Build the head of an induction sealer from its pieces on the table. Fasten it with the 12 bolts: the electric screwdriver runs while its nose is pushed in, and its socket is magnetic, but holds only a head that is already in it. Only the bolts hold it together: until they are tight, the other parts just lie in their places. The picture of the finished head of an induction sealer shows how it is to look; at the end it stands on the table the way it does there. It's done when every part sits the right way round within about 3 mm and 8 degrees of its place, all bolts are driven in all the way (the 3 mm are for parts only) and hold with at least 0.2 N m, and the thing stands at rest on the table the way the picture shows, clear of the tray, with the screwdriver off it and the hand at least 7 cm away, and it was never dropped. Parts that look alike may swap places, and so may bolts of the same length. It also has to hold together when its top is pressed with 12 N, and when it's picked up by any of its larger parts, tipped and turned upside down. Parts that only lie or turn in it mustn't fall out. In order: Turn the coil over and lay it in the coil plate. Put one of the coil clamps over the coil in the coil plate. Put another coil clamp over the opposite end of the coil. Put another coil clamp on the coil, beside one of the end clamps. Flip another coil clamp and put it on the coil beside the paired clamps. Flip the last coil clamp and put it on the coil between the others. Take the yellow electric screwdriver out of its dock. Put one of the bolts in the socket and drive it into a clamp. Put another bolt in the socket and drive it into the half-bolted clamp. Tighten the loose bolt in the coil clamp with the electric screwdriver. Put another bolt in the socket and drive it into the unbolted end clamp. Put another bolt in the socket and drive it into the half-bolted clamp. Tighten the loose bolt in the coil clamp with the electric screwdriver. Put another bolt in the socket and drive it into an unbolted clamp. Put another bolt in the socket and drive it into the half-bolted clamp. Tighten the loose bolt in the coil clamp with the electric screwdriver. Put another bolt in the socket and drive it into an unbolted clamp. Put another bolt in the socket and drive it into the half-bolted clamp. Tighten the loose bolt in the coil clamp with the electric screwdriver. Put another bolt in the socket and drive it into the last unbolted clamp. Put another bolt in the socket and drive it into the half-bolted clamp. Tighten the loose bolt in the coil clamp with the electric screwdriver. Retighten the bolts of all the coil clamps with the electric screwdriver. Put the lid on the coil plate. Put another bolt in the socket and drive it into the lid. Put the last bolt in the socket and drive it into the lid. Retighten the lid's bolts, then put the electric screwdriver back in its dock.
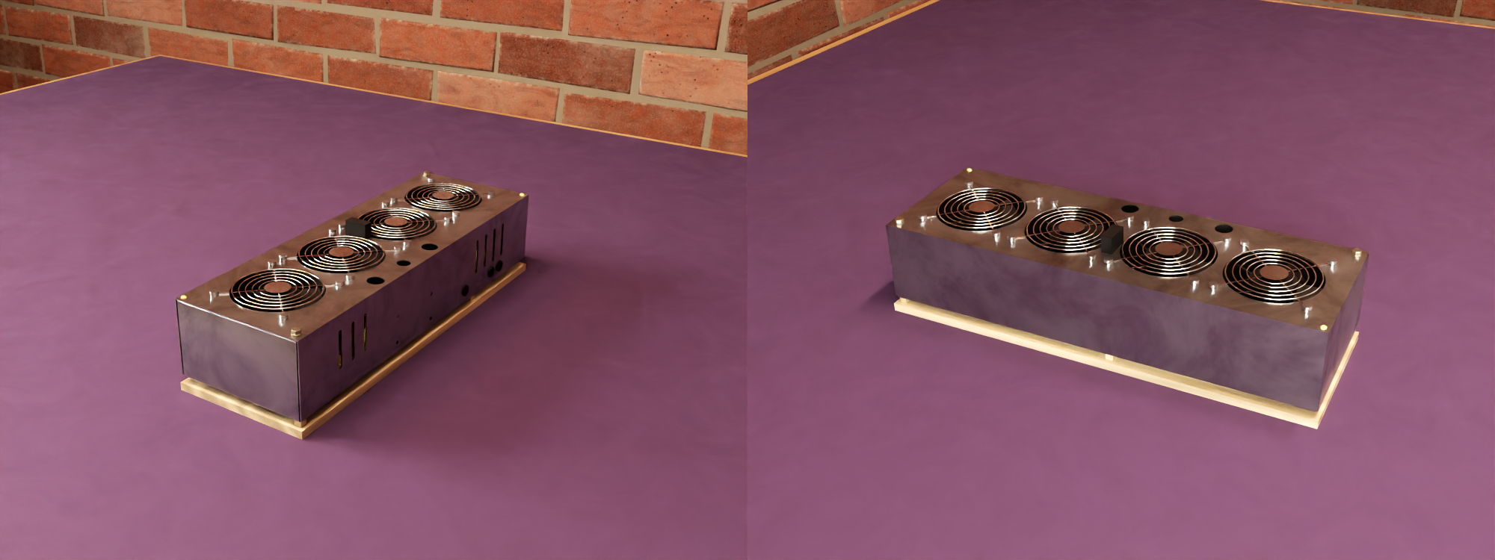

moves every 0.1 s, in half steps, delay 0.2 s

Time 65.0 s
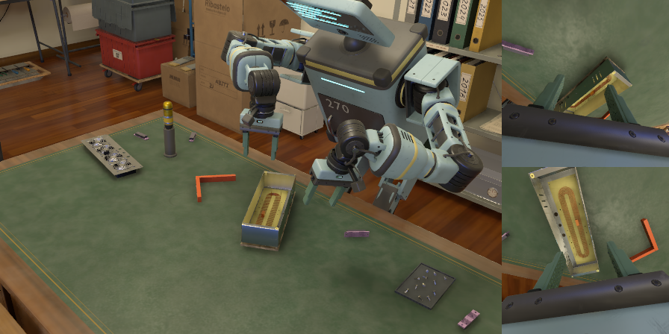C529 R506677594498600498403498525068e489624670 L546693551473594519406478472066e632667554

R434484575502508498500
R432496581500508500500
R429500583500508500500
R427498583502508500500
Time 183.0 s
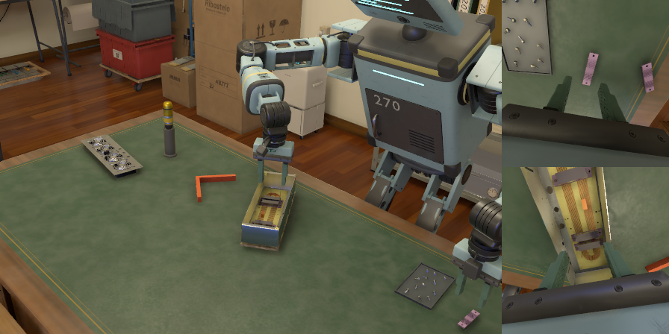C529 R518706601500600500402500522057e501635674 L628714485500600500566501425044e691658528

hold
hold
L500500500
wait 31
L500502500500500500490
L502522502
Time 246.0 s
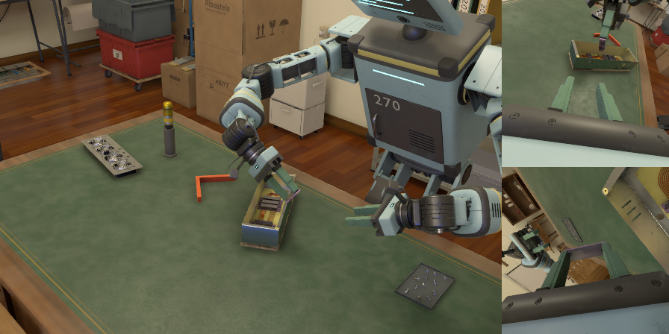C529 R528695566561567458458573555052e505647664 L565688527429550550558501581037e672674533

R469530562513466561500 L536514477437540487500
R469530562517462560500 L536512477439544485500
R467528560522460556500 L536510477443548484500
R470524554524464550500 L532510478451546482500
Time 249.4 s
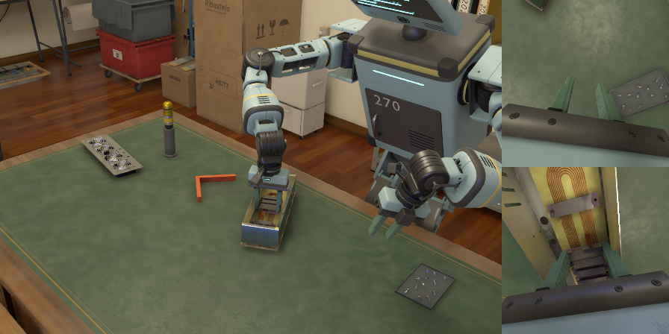C529 R515724591501600501403500523052e506638660 L579693517469592522595529511037e668659526

hold
hold
hold
hold
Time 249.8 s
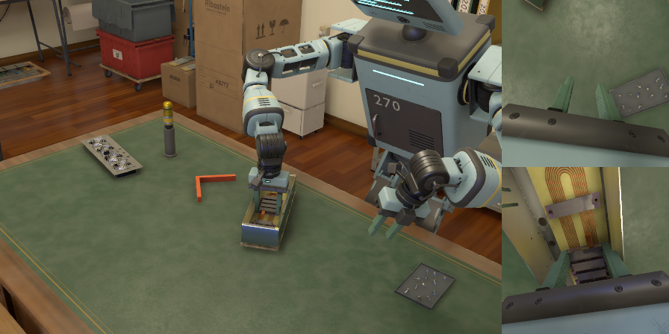C529 R515725591500600501403500523052e506638659 L579693517469592522595529511037e668659526

hold
hold
hold
hold
hold
hold
hold
hold
hold
hold
hold
hold
R500500500
hold
R500500498
hold
hold
hold
R500502500
R500504500
hold
hold
hold
hold
hold
L500500500
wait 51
R500504500500500500505
hold
hold
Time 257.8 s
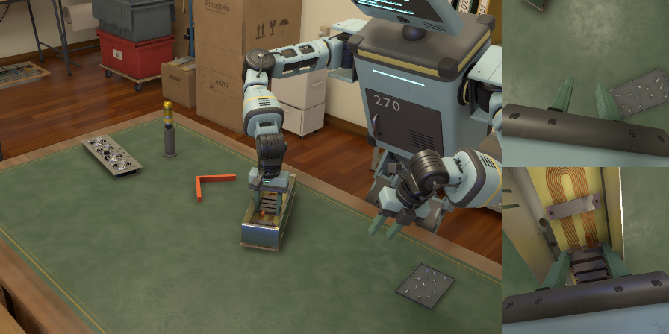C529 R515725590500600501403500522056e506639659 L579693517469592522595529511037e668659526

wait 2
R500496500
R502490500
R502482500
R502472500
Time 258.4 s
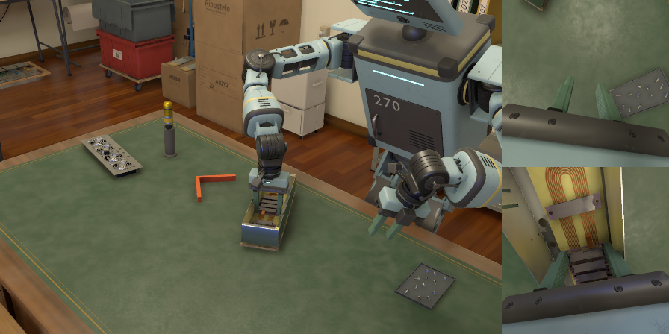C529 R515725590500600501403500522057e506639659 L579693517469592522595529511037e668659526

R502456498
R502442500
R500434502502502500500
R496434504e497458510
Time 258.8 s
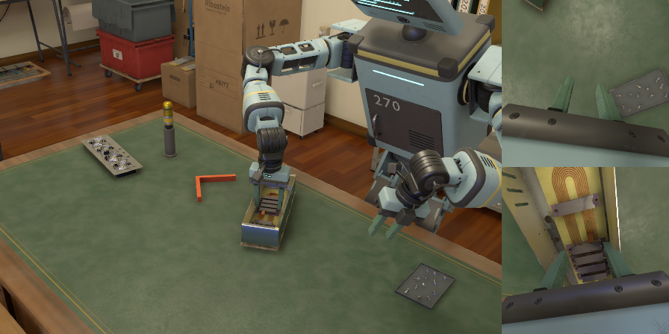C529 R516717590500600501403500522057e505633661 L579693517469592522595529511037e668659526

R485446517500506500500
R471462532500510500500
R456466549500516500500
R445460560500520500500
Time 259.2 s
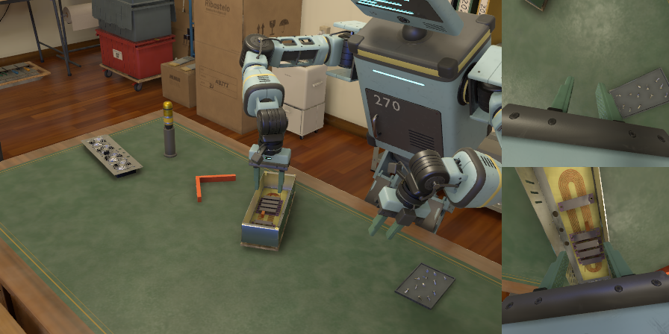C529 R514705593500600501403500526057e504626666 L579693517469592522595529512037e668659526

R439454567500522500500
R436454569500522500500
R434452569500522500500
R434450569500522500500e496476572
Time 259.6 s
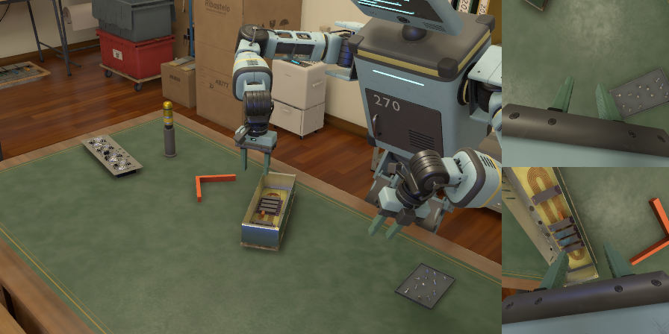C529 R502696606500600501408500540057e500622683 L579693517469592522595529511037e668659526

R434448569502524500500 Le500502500
R435448567500524500500e501482564
R434458573502524498500
R428442571500524502500
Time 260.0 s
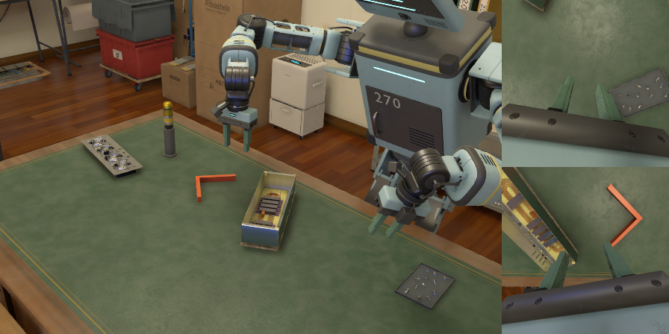C529 R488685622500600501417500555057e500619698 L579693517469592522595529512037e668660526

R431468583502526500500
R427470585500526500500
R425482584500526500500
R425492582500528500500
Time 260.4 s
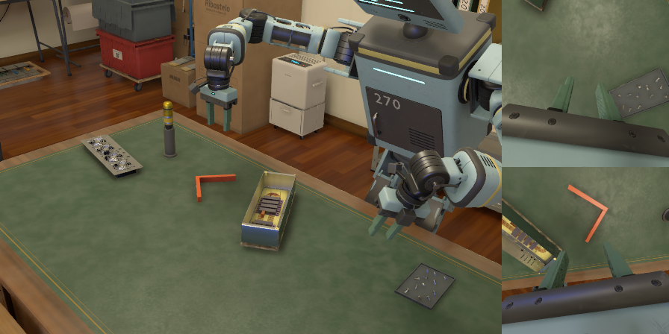C529 R473675639500600500429500570057e501618711 L579693517469592522595529511037e668659526

R425500582502528500500
R425506582502526502500e508504527
R428506581500524502500
R428504579500526500500
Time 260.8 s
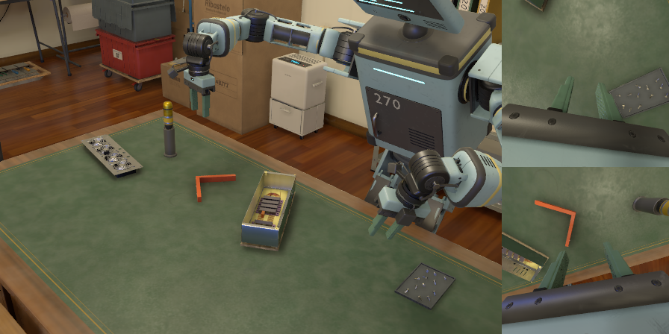C529 R457674657501600500444500583057e503620719 L579693517469592522595529511037e668659526

R426502576500526500500
R428502577500524502500
R434502571500522502500
R445502560502520500500
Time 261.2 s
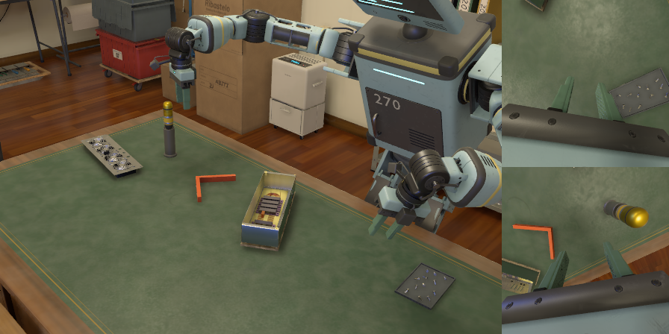C529 R444675673501600500459501591057e503621721 L579693517469592522595529511037e668659526

R461502541502514500500
R474502526500508502500
R487502513500504502500
hold
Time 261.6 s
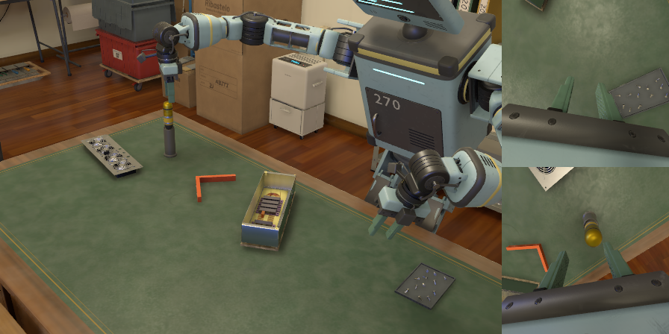C529 R432675687501600500474501596057e502623717 L579693517469592522595529511037e668659526

hold
hold
hold
hold
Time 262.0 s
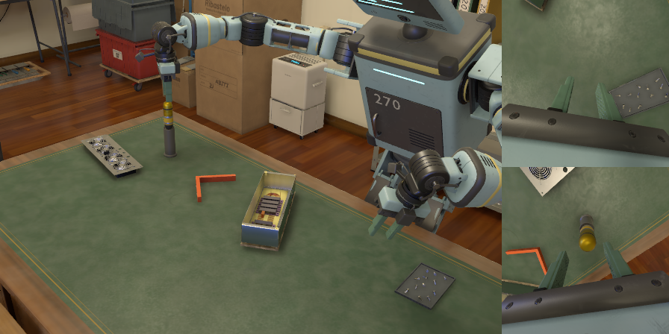C529 R431675688500600500475500597057e502623716 L579693517469592522595529511037e668659526

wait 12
R498510502
R496526506
R498536506
R500538504
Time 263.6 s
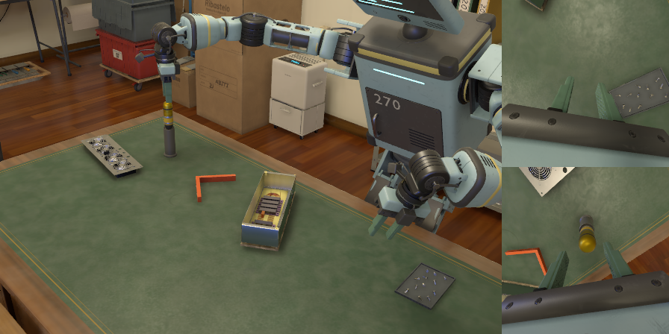C529 R430678688500600500475500597057e502624716 L579693517469592522595529511037e668659526

R498544500
R498558500
R500562498
R500556500
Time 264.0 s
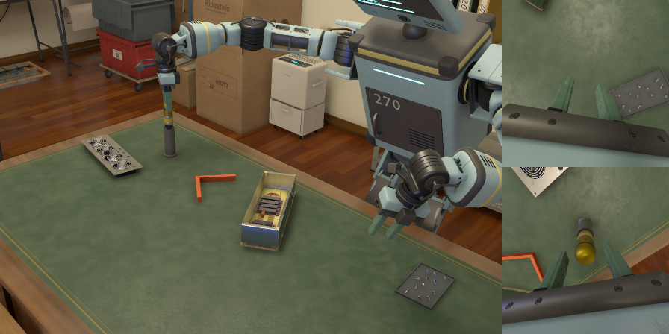C529 R430688689500600500475500597057e501628716 L579693517469592522595529511037e668659526

R498548500e496510494
R498542500 Le500506498
R500524500e500510496
R498504498
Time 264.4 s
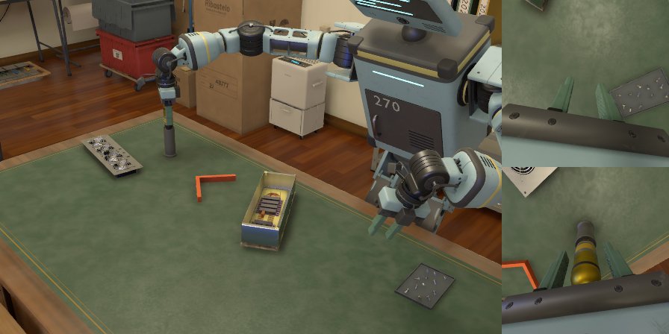C529 R430699689500600500475500597057e501630715 L579694517469592522595529512037e668660526

R502510504
R500502498500500500460
R500500498500500500460
R500500500500500500460
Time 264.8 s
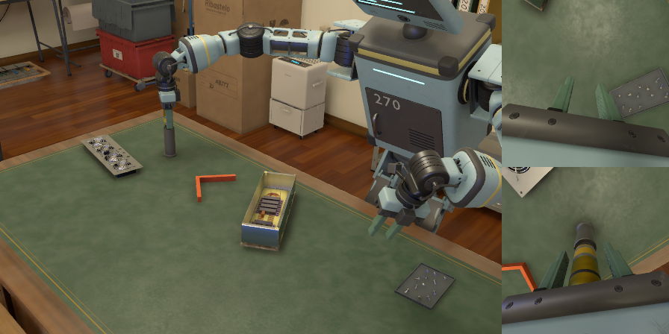C529 R430700689500600500475500597057e501632714 L579693517469592522595529511037e668659526

R500500500500500500463
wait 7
R500498500
R500488498
R500472498
R500454500
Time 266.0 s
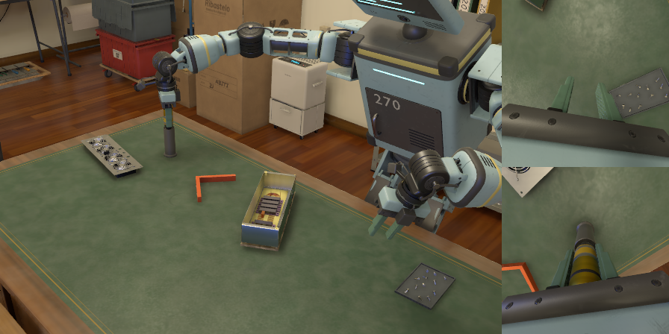C529 R430700689500600500475500597033e501631714 L579693517469592522595529511037e668659526

R500438502
R500424500
R500416500
R500416500
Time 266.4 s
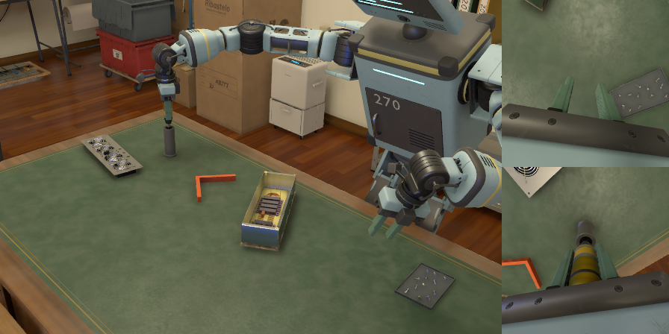C529 R430689688500600499475501597033e501627716 L579693517469592522595529511037e668659526

R502422502
R502442500
R500466500
R500486500
